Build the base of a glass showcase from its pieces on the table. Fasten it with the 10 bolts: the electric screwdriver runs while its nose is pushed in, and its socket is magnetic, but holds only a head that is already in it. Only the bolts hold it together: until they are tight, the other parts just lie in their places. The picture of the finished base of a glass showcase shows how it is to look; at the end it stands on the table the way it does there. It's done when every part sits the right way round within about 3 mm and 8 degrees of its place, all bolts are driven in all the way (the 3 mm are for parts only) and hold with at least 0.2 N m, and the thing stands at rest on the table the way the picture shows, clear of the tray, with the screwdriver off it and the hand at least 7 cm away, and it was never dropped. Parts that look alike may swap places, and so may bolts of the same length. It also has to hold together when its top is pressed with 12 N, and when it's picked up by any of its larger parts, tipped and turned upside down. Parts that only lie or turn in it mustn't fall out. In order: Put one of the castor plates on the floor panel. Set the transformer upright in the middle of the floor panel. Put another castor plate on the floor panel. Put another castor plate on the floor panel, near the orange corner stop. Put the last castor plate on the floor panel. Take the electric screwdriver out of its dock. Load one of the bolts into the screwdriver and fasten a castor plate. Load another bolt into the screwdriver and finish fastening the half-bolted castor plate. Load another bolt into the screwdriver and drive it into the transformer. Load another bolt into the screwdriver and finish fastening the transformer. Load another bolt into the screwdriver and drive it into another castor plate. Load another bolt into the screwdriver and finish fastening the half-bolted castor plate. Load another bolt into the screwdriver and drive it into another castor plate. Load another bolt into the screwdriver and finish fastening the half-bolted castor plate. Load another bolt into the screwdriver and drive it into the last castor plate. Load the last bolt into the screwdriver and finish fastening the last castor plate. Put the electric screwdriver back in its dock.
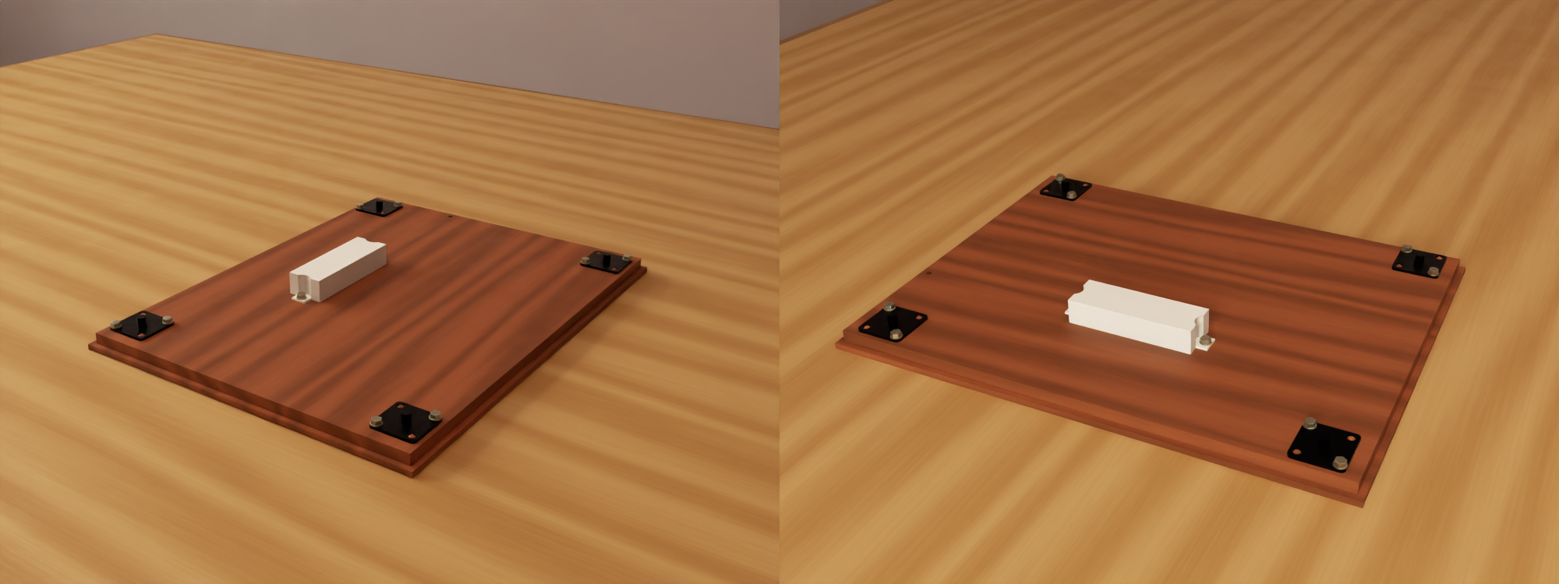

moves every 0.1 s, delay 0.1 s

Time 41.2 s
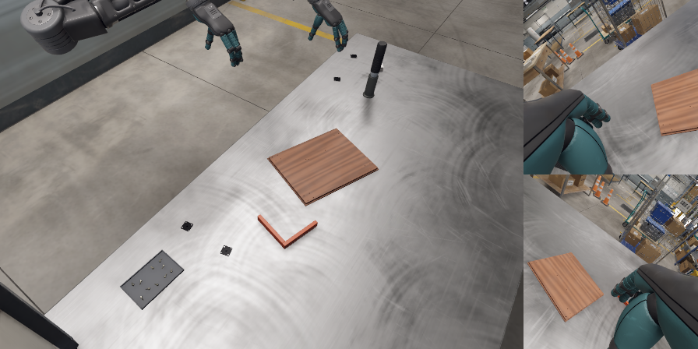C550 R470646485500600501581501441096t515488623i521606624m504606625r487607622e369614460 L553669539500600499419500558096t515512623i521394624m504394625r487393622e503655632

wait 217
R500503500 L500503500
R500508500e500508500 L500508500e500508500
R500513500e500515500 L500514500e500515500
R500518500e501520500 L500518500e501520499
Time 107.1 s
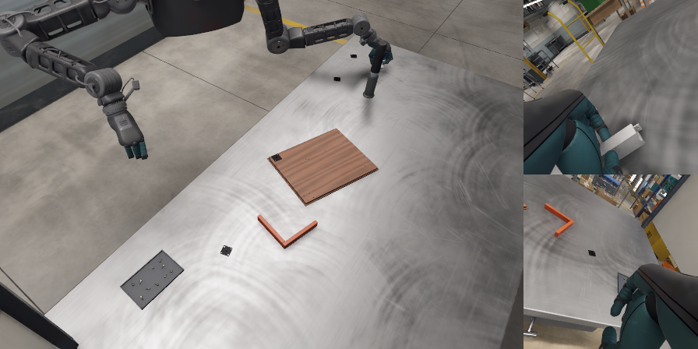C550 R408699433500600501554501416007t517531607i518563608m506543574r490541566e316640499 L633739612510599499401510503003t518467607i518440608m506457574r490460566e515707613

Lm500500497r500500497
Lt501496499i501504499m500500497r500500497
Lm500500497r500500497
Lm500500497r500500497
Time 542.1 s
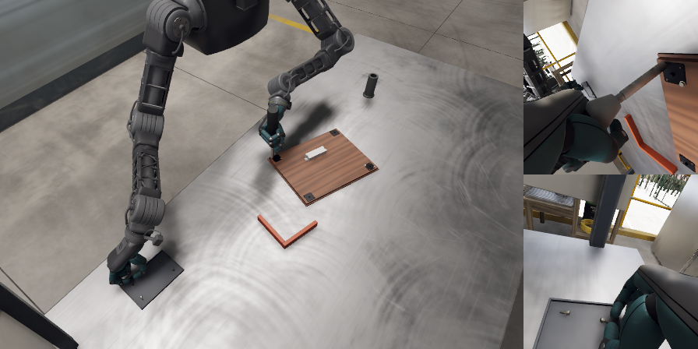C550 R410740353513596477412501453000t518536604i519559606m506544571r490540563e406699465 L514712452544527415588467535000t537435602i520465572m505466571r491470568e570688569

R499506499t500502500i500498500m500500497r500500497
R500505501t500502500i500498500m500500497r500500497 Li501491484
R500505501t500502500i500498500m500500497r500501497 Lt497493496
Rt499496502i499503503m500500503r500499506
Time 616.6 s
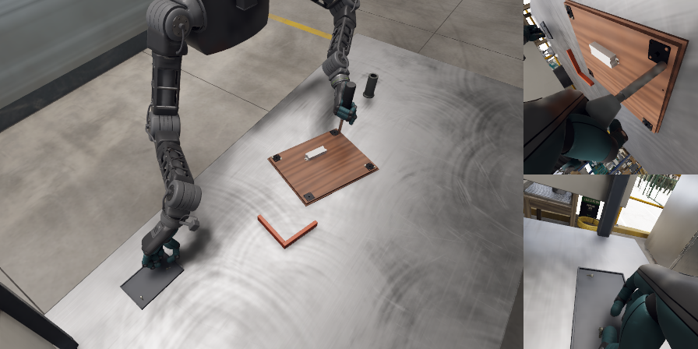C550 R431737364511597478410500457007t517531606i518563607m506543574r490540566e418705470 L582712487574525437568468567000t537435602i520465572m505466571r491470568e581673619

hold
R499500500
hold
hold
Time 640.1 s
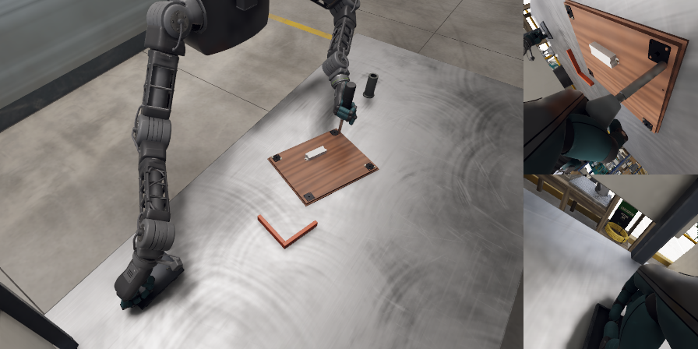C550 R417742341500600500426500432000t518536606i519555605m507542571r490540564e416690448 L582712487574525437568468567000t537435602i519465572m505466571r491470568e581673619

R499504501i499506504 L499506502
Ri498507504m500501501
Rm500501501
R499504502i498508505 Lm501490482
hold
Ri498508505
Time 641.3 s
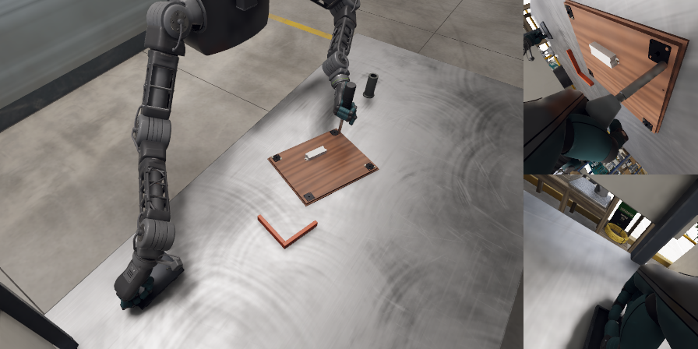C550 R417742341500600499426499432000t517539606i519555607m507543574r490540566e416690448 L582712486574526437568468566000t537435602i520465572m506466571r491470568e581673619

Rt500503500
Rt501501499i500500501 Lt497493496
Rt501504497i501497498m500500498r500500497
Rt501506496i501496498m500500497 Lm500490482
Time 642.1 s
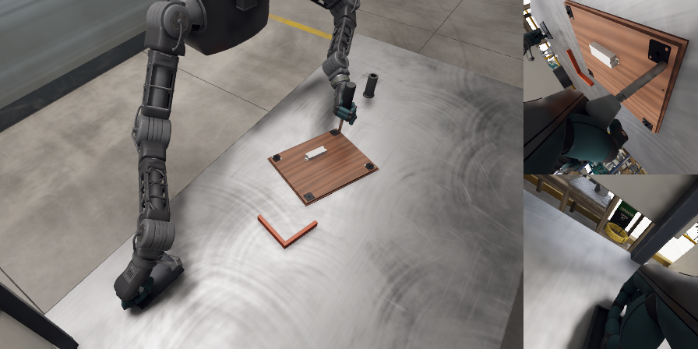C550 R417742341500600500426499432000t518541606i520552606m507543570r490540562e416690448 L582712486574526437568468566000t537435602i520465572m505466571r491470568e581673619

R500495502t501505498m500500497r500500497
R499491501m500500497r500501497 Lr500488481
R499490500m500500497
R500493500m500500497r500501498
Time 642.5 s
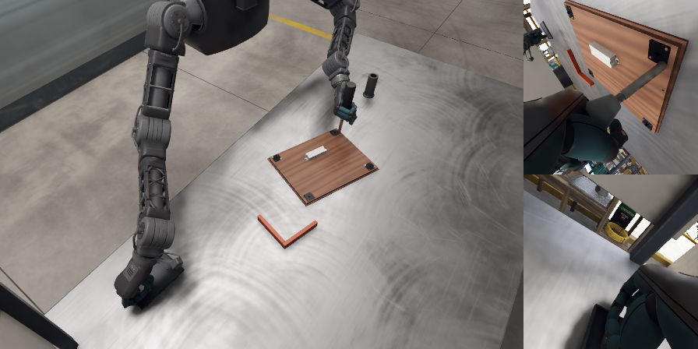C550 R418740342500600500426500432000t518541606i520552607m507543566r490540558e416690448 L582712487574525437568468567000t537435602i520465572m505466571r491470568e581673619

R500496500m500501498r500501499
R499499500r500501499
Rm500501499r500501499
Rr500501499
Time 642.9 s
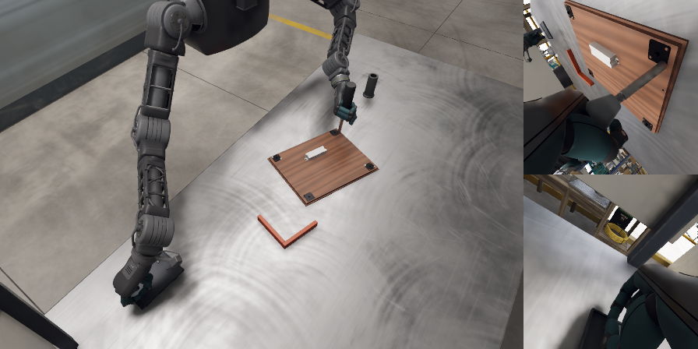C550 R418738341500600500426500432000t518541606i520552607m507544563r490542556e416690448 L582712487574525437568468567000t537435602i520465572m505466571r491470568e581673619

Lm501490483
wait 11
Lt497494496
hold
R499499501
R499496501 Lt497494497r499488480
R499495502m500500501r500500501
R498495504500501500500t501501498i500500499m500499504r500499504
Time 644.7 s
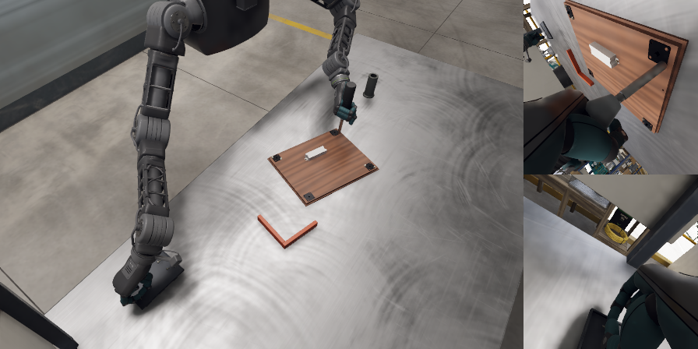C550 R418737342500600500426500432000t518541606i520552607m507545563r490543556e415690448 L582712487574525437568468567000t537435601i520465572m505466571r491470568e581673619

R498497507t500494500i499507500m499499509r500499507
R498500509500502500500t500492501i499509501m499501508r500498509
R498502509500502500500t500491502i499509501m500500506
R498504508500502500500t500495501i499505501m500499503
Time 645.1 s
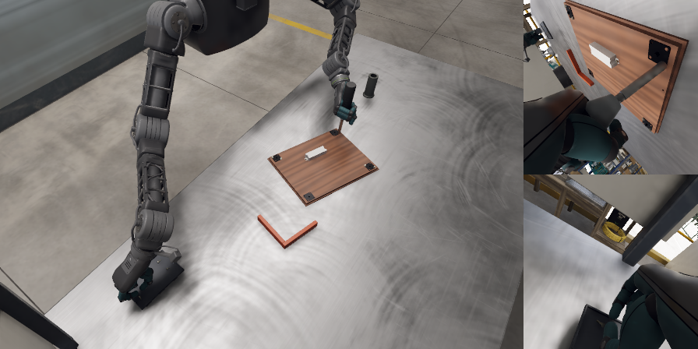C550 R417736345500600500425500434002t518535606i519559608m506544571r490541564e414692450 L582712487574525437568468566000t537435602i520465572m505466571r491470567e581673619

R499503506t500498500i499502500m500500502 Lm501490482
R499502504m500500501
hold
Lr499488481
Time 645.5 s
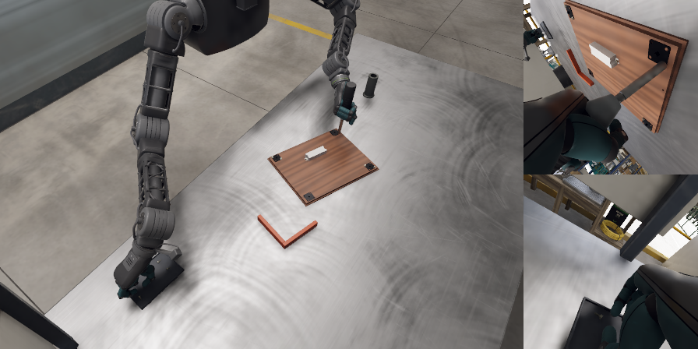C550 R417737347500600500424500435006t518532607i518562608m506544574r490540566e413693452 L582712487574525437568468567000t537435602i520465572m506466571r491470567e581673619

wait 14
Lr500488481
hold
hold
Lm500490482
hold
hold
hold
hold
hold
hold
hold
hold
hold
Li501491485
hold
hold
hold
Li502491485m501490483r499488481
Rt500501500i500499500
R499502497t500502499i500498499
R499504491t500505498i501496498m500500498r500500498
R499506488t500505498i501496498m500500497r500500497
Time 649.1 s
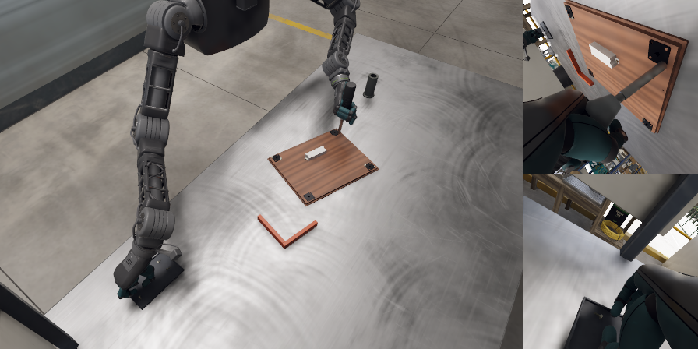C550 R417737346500600500424500435005t518533607i518562608m506544574r490540566e414693451 L582712487574525437568468567000t537435602i519465572m505466571r491470568e581673619

R499507488500499500500i501496498m500500497r500500497
R499508493t500503499i500497499m500500497r500500497
R499507497m500500497r500500497
R499506501t500502499i500498500m500500497r500500497
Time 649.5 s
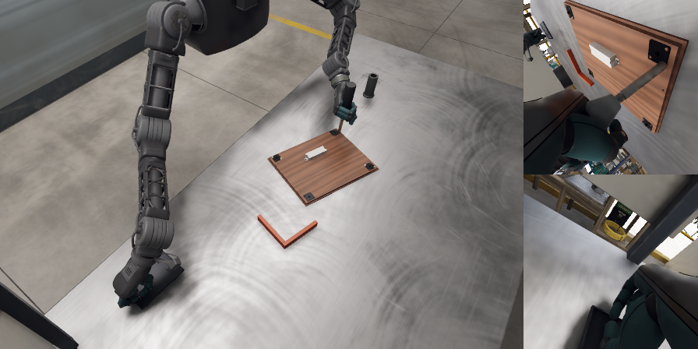C550 R417740342500600500425500434000t518538605i519557605m506543570r490541562e416690447 L582712487574525437568468567000t537435602i519465572m505466571r491470568e581673619

R500506502t500496502i500503502m500500505r500500505
R499504502
Ri499503503 Li503491485
R499503501i499504503
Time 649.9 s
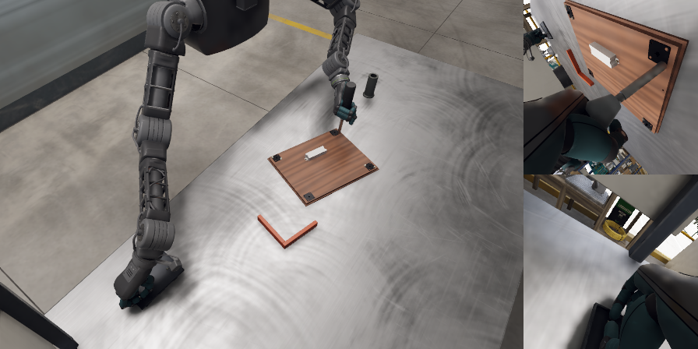C550 R417742342500600500425500434000t518536606i519557605m506543573r490540565e416691448 L582712487574525437568468567000t537435602i519465572m505466571r491470568e581673619

Ri499504503 Lt497494497
Ri499505503
Ri499505504
Ri498506504
Ri498506505
Lt498494496
Ri498507505
Rt500505500i500498503
Ri500497501
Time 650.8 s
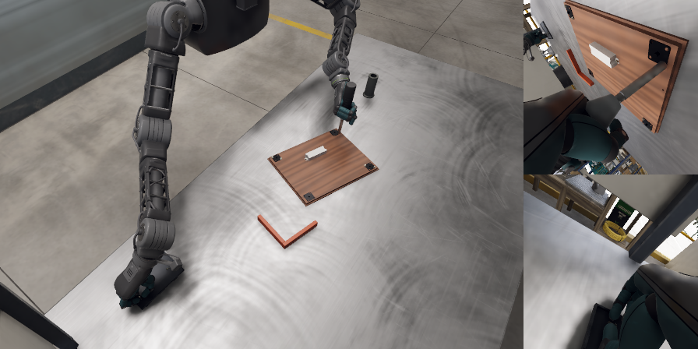C550 R417742342500600499425500434000t518535606i519557607m506543574r490541566e416691448 L582712487574525437568468567000t537435602i520465572m505466571r491470568e581673619

Ri501496501 Lm501490482
Rt500503500i501496500 Li502491484
Rt500503500
Rt500499500i499501501
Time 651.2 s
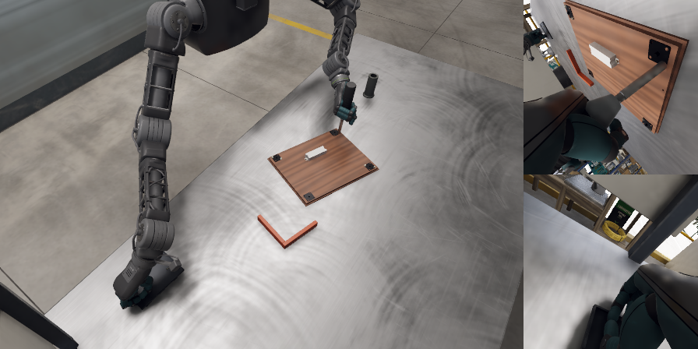C550 R417742341500600500425500434000t518539607i520552607m506543574r490541566e416691448 L582712486574526437568468566000t537435602i520465572m506466571r491470568e581673619

Rt500502498i500499500r500500499
Rt500505497i500496499m500500497r500500497
Rt501506497i501495498
Rm500500497r500500497 Lt497494497r500488480
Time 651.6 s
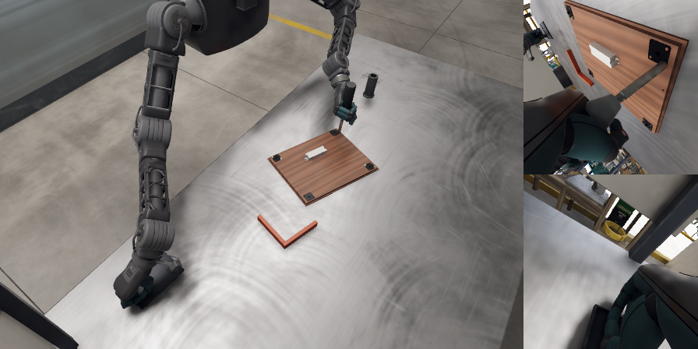C550 R417742341500600500425500434000t517540606i519551607m506543573r490541565e416691448 L582712486574526437568468566000t537435602i520465572m506466571r491470568e581673619

R500503503m500500497r500500497
R501501503m500500497r500500497
R501498502m500500497r500500497
R499495502m500500497r500500497
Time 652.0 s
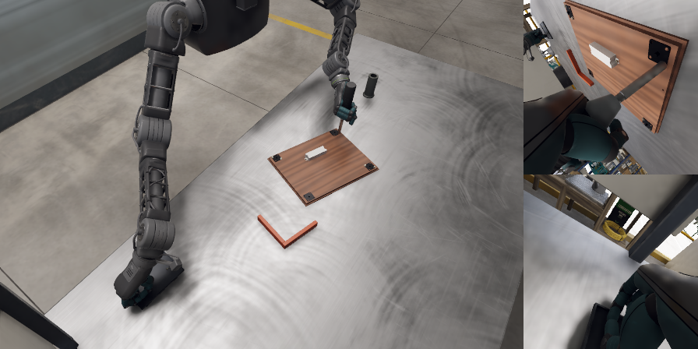C550 R417742342500600500425500434000t518540606i520551607m507544569r490541560e416691448 L582712487574525437568468566000t537435602i520465572m506466571r491470568e581673619

R498492501m500500497
R498492500m500500497r500501498
R499494500m500500497r500501498
R499497500m500501498
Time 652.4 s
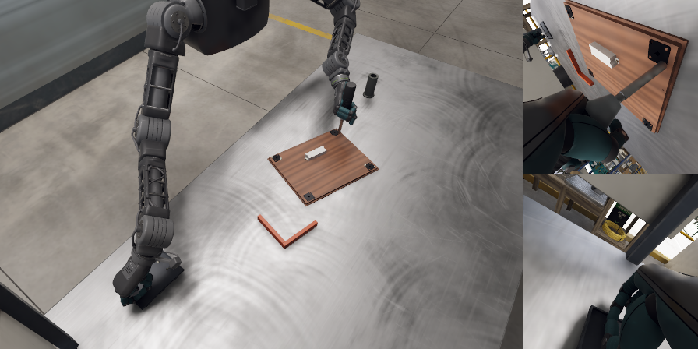C550 R417739342500600500425500434000t518540606i520551607m507544565r490541557e416691448 L582712487574525437568468567000t537435602i520465572m506466571r491470568e581673619

Rr500501499
Rm500501499 Lr499488481
Rr499501499
hold
Li501491485
hold
Lt496494496
hold
Lm500490483
hold
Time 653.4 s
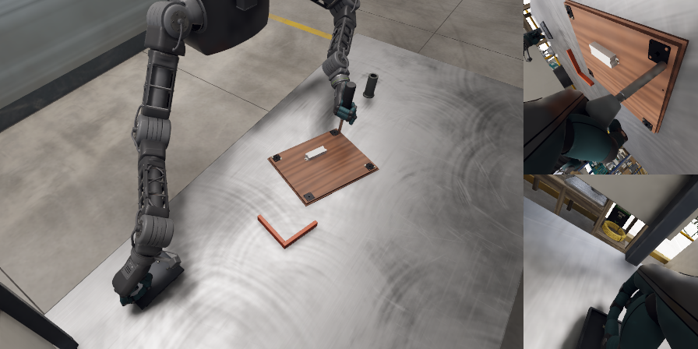C550 R417738342500600500425500434000t518540606i520551607m507545563r489543555e416690448 L582712487574525437568468567000t536435601i519465572m505466571r491470568e581673619

Li502491484
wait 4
Lt497495497
hold
hold
Li503491484
hold
R499497501 Lm501490482
R499495501 Lt498495498
R499494502500501500500t500504498i500498499m500500502r501500502
R498495505500502500500t500501499i500501500m500499506r501499505
R498497508500503500500t500494501i499509501m500498508r500498508
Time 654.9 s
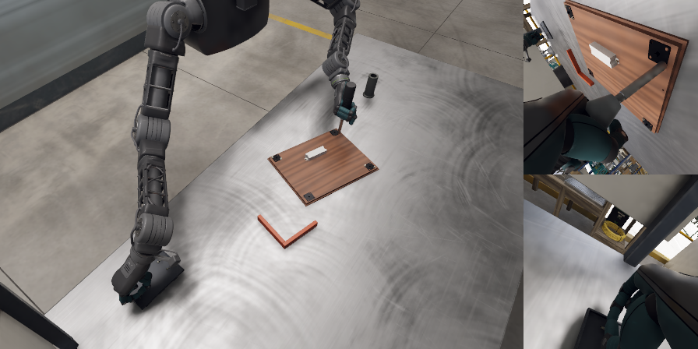C550 R417736342500600500424500435000t518540606i520551607m507545563r490543556e415691448 L582712487574525437568468567000t537435602i520465572m505466571r491470568e581673619

R498500510500504500500t500498501i499505501m500500506r500500506
R499502509500503500500t500492500i498509500m500500506r500499505 Lt497494496
R498504508501503500500r500499503
R498504505t500495500
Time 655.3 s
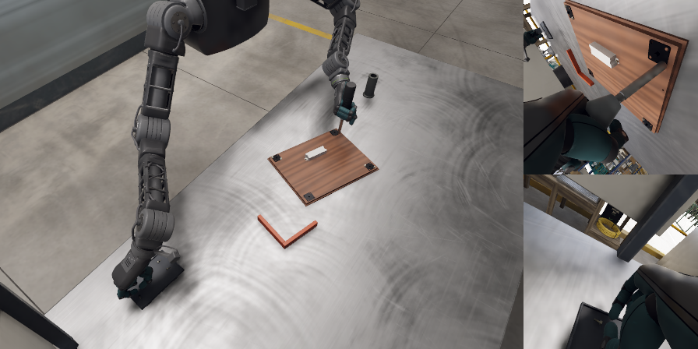C550 R417736346500600500421500438000t517536607i519558608m507544572r490542564e415692450 L582712487574525437568468567000t537435602i520465572m505466571r491470568e581673619

R499502502500501500500
hold
Lt498494497
hold
hold
hold
hold
Li502491485
hold
hold
Lr500488480
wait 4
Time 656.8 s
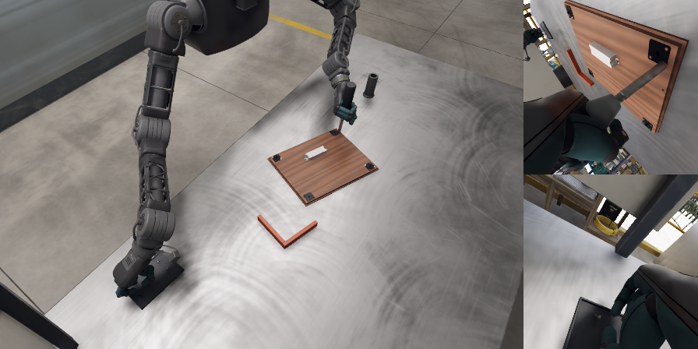C550 R416737347500600500420501440007t517531607i518563607m507544574r490540566e415693451 L582712487574525437568468567000t537435602i519465572m505466571r491470568e581673619

hold
hold
Lt497493496
hold
hold
hold
hold
Lr499488481
Li501491484
hold
hold
Lt497494496
Lm501490483
hold
Lt497494497
Li502491484
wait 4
R499501500t500501500
R500502496t500503499i500498500m500500499
R500504492t501504498i501496499m500500497r500500497
R500506489t501505498i501495498
R500509490t501504498m500500497r500500497
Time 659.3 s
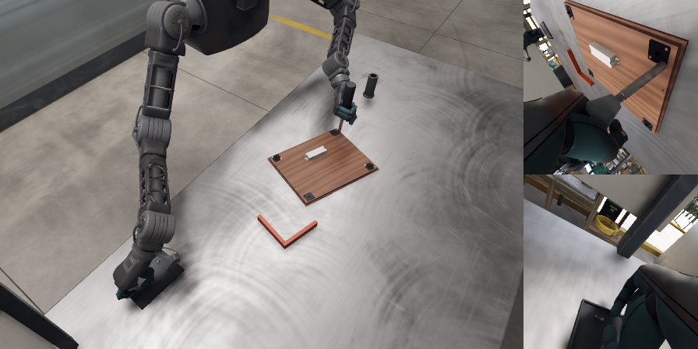C550 R417738345500600500420501440004t518534606i518561607m507544573r490540565e416692449 L582712487574525437568468567000t537435602i519465572m506466571r491470568e581673619

R500509494t500503499i500497499m500500497r500500497 Li503491484
R499508498t500502500m500500497
R499507501t500502500i500498500m500500497r500500497
R499506502t499497502i499503502m499500506r500500505
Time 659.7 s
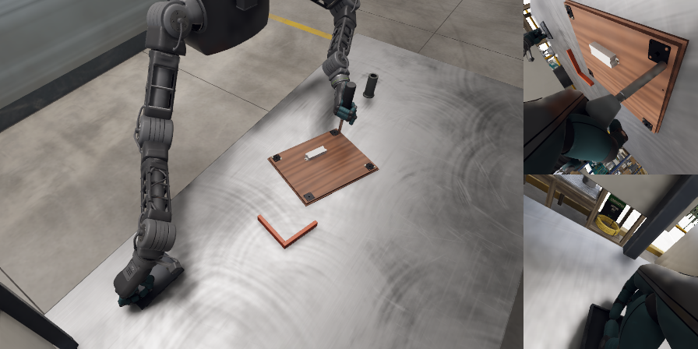C550 R417741342500600500420501440000t518538604i519557606m507544569r490540561e418690447 L582712487574525437568468567000t537435602i520465572m506466571r491470568e581673619

R499504502
Ri499505504
Ri499505504
R499504502i499505504
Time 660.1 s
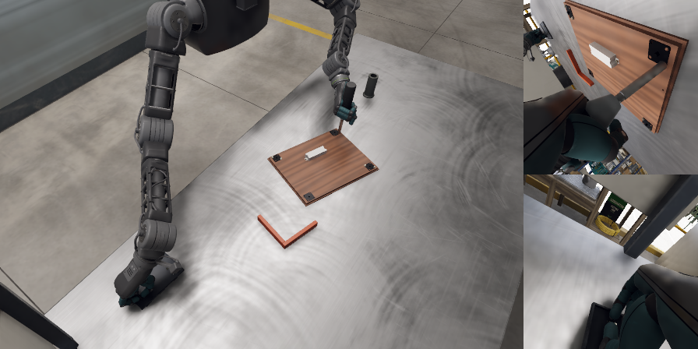C550 R417742342500600500420500440000t518536606i519556605m506543574r490540565e418690447 L582712487574525437568468566000t537435602i520465572m506466571r491470568e581673619

Ri499506504
hold
Ri498507504
Ri498507505
hold
Ri498508505
Rt500505500i500498502 Lm500490482
Ri500497501
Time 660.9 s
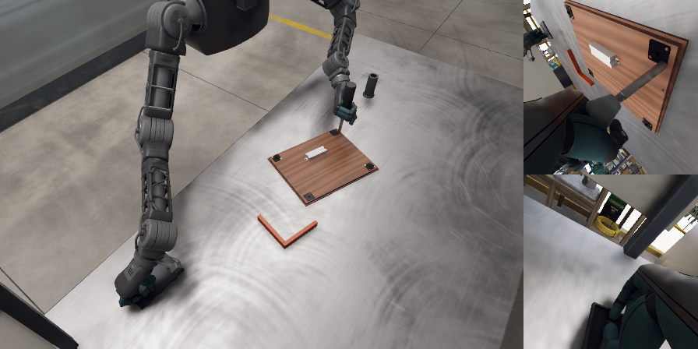C550 R417742342500600499420500440000t517535606i519557607m506543574r490540566e418691447 L582712487574525437568468567000t537435602i520465572m506466571r491470568e581673619

Ri500496501 Lt497494497
Rt500503500i500497501
Rt500503500i500497501 Li502491485
Rt500499500i500501501 Lt497494496
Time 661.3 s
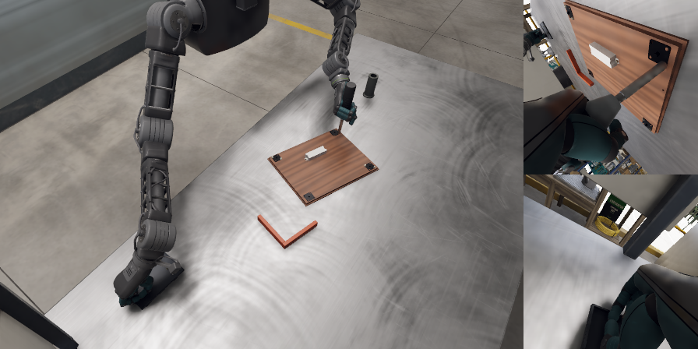C550 R417742342500600499420500440000t517540607i519553607m506543574r490540566e418691447 L582712486574526437568468566000t537435602i520465572m505466571r491470568e581673619

Rt500501498i500499499m500500499r500500499
Rt501505497i501496499m500500497r500500497
R500505503i501495499 Lr500488480
Rm500500497r500500497
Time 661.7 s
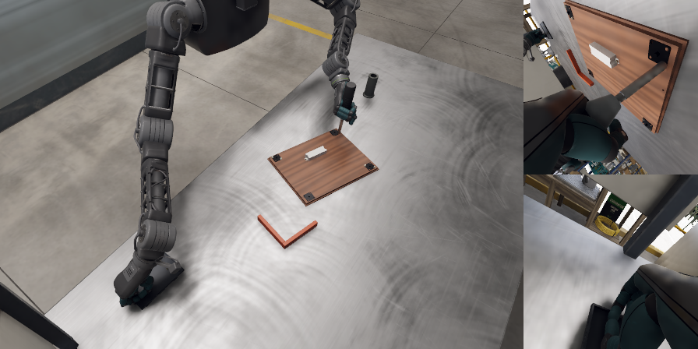C550 R417742342500600500420500440000t517540606i519552606m506543573r490540564e418691447 L582712486574526437568468566000t537435602i520465572m505466571r491470568e581673619

Ri500497499m500500497r500500497
Rm500500497
Rm500500497r500501497 Lm501490482
Rm500500497
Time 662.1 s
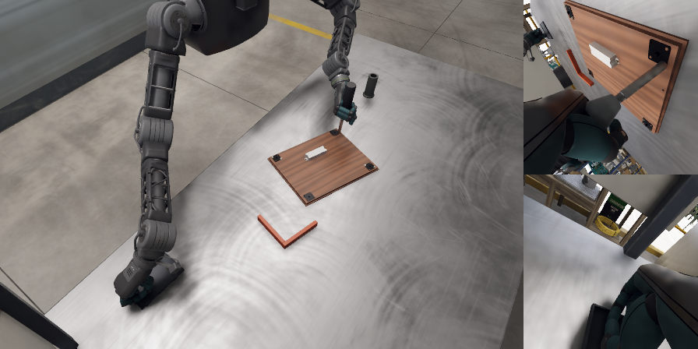C550 R417742342500600500420500440000t518541606i519551606m506543569r490541560e418691447 L582712486574526437568468566000t537435602i520465572m505466571r491470568e581673619

R500503503m500500497r500501497
R500501503m500500497
R499497502m500500497r500501498
R499493501t501505498m500501498
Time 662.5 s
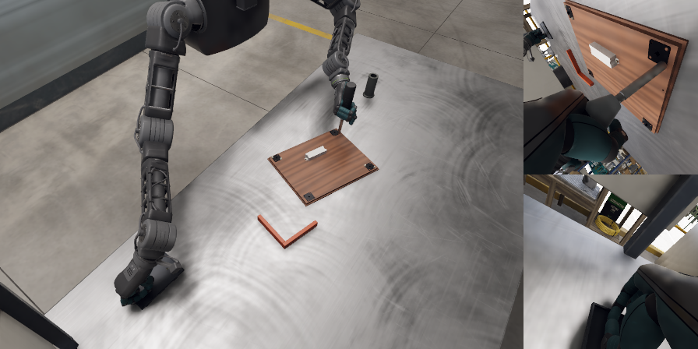C550 R417742342500600500420500440000t518541606i519552607m506544565r490542557e418691447 L582712487574526437568468566000t537435602i520465572m505466571r491470568e581673619

R498490500r500501499
R499491500i501496498m500501499 Lr499488480
R499494501
Li502491484
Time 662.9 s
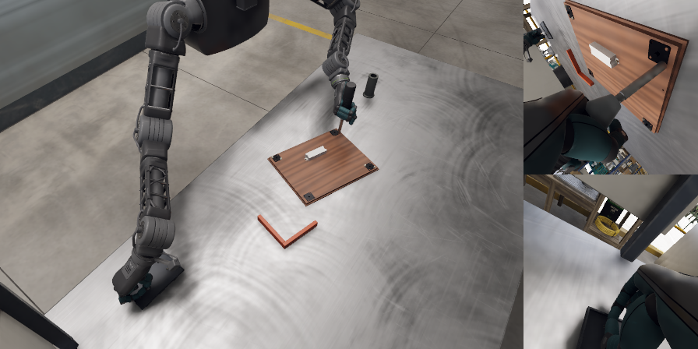C550 R417738342500600500420500440000t518541606i519552607m506545563r490543556e417690447 L582712487574525437568468567000t537435602i520465572m505466571r491470568e581673619

hold
hold
hold
Lt498495497
hold
hold
hold
hold
hold
Lm501490483r499488481
hold
hold
hold
Lt497495498
hold
hold
hold
hold
hold
hold
Lt497494496r500488481
hold
hold
R499500500
hold
hold
hold
hold
hold
hold
hold
hold
hold
hold
Lm500490482
hold
hold
hold
hold
Lr499488480
hold
hold
hold
hold
hold
hold
Lm501490482
hold
hold
hold
hold
Li502491485
Lr499488481
hold
hold
hold
hold
hold
hold
hold
hold
Lr500488481
hold
hold
Lm501490483
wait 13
R499499501 L500505502
R499498501500498500500 L500504502
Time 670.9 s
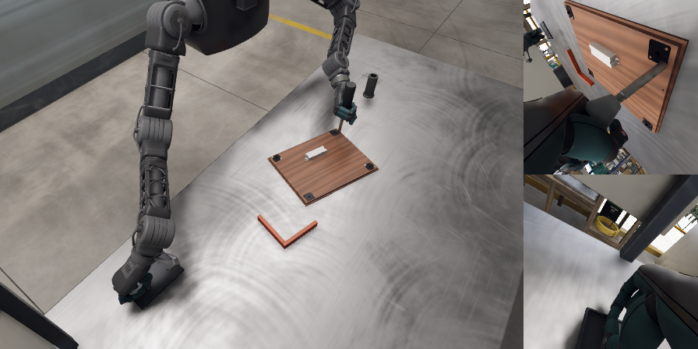C550 R417738342500600500420501440000t518541606i520552607m506545563r490543556e417690447 L582712487574525437568468567000t537435602i520465572m506466571r491470568e581673619

R499497500499495499500 L499502501500500499500r499488480
R498496500499493499500e488501505 L498500499501500498500
R498496501499490499500 L498500496504500497500
R497496501499486499500 L497502492508500497500
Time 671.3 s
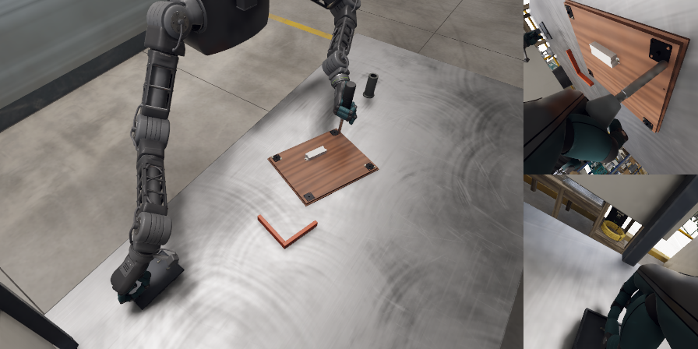C550 R416736343501600499425500434000t518541606i520552607m506545563r490543556e415691448 L582711486574526438567466566000t537435602i520465572m506466571r491470568e582673618

R498497501499483498500 L496504488513500496500i502491484
R497498500498481497500 L495506485516500494500
R496499499498479497500 L494507484518500494500
R495500499498479497500 L495505484517500494500
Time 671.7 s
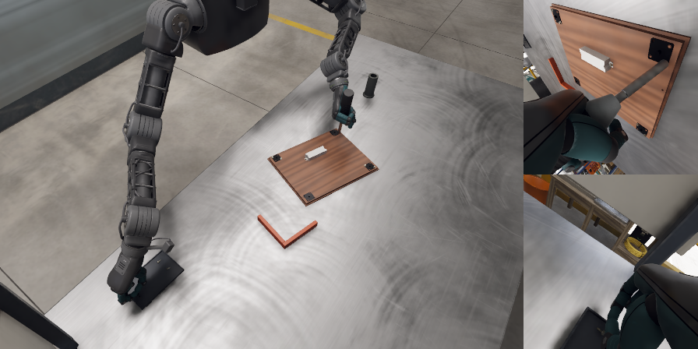C550 R415735343504600498445501417000t518541606i520552607m506545563r490543556e408692453 L580713481576532443564450558000t537435602i520465572m506466571r491470568e585672608

R496500499499479497500 L495499486514500495500m500490482
R496501500499479497500 L495489488510500497500
R497500500499479497500 L495477486505498499500
R497500500499479497500 L495468482499497501500
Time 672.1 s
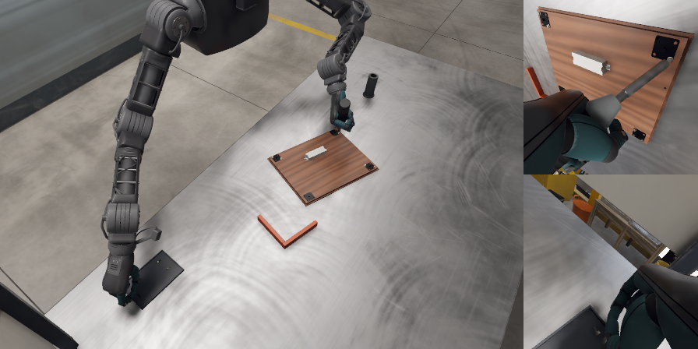C550 R414735342509600498473501404000t518541606i520552607m506545563r490543556e400691456 L578711476578537450561436548000t537435602i520465572m505466571r491470568e588672594

R497500499499479496500 L493462476494495502500
R497500499500479496500 L491458472491494503500
R497500499500478497500 L489456469490494503500
R497499499500478497500 L489456467489494502500r499488481
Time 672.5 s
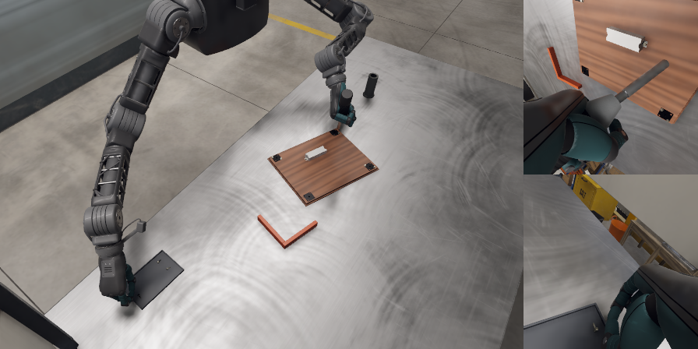C550 R413735342514599501504501400000t518541606i520552607m506545563r490543556e395688456 L575695466581534452558443558000t537435602i520465572m505466571r491470568e588671583

R497500499501479497500 L490456468489493502500
R497499499501479497500 L490457469489493502500
R498499499501480497500 L490457468488493502500
R498500499501483497500 L489461468488493501500
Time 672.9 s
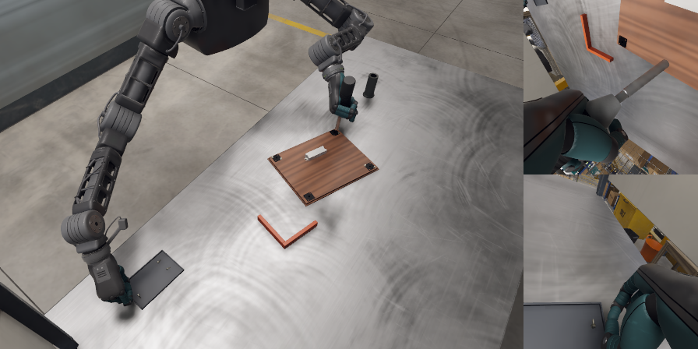C550 R411735342517598507534501406000t518541606i520552607m506545563r490543556e394683451 L571677452585529455553454572000t537435602i520465572m505466571r491470568e585670568

R498499499500486498500 L490465472490494501500
R498500500500488499500 L492472478492496501500
R499500501501492499500 L495480485494497501500
R500501501501495499500 L497489490496498500500
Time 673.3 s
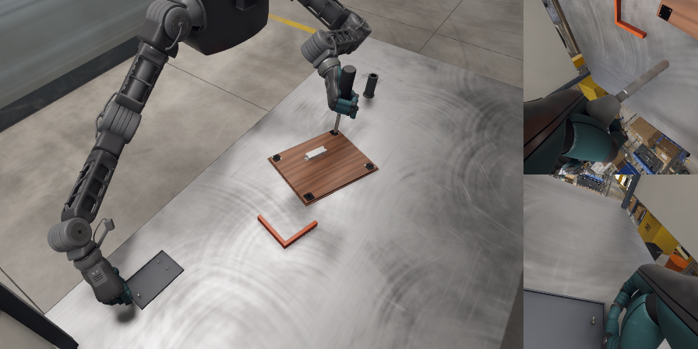C550 R410735342517598510552500415000t518541606i520552607m506545563r490543556e396678445 L568663441588523459547466581000t537435602i520465572m505466571r491470568e579668554

L499495495498499500500
hold
L500499500
hold
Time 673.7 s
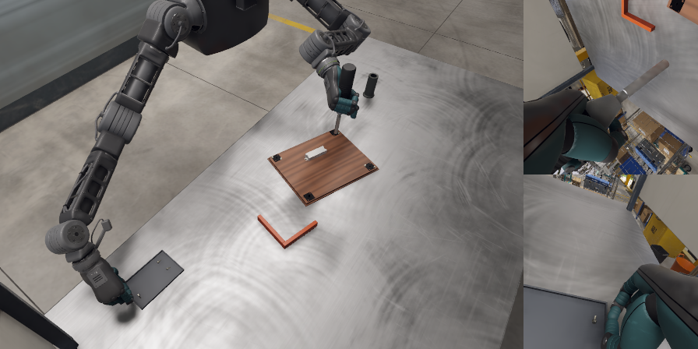C550 R410735342518598512555500416000t518541606i520552607m506545563r490543556e397677443 L567661439589522460546468583000t537435602i520465572m505466571r491470568e578668551

hold
hold
Lm501490483
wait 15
Lm500490482
hold
hold
hold
hold
hold
hold
hold
hold
hold
hold
hold
hold
Lm501490482
hold
hold
hold
hold
hold
R501501499
R504503498500498500500
R507506498500496500500
R509510497500496500500
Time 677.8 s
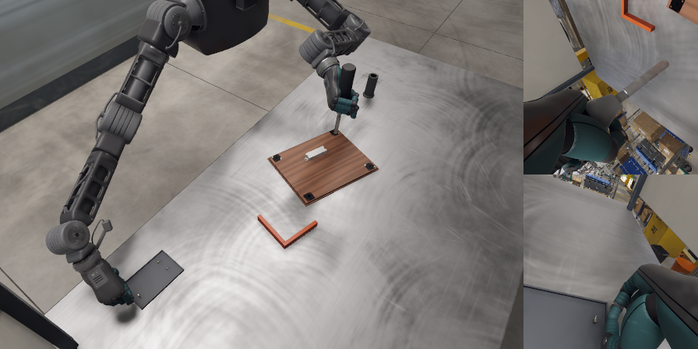C550 R411735342518598512555500417000t518541606i520552607m506545563r490543556e398676442 L567661439589522459546468583000t537435602i520465572m506466571r491470568e578668552

R508512497500497500500 Lr500488480
R505511498500498500500
R502508500 Lt497494497
R502505501500499500500
